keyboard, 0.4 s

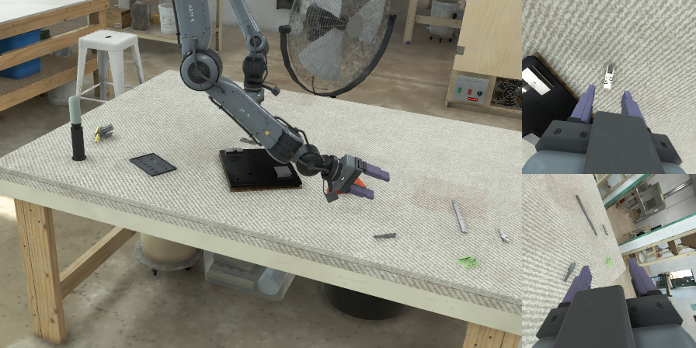R 356 735 1425, 94 34 7, 35 -88 -32, 69. L 10 818 2048, 0 100 0, 49 0 87, 50. Base. Camera 1663, 3 45 89, 100 -6 0

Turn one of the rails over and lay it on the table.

L> r11
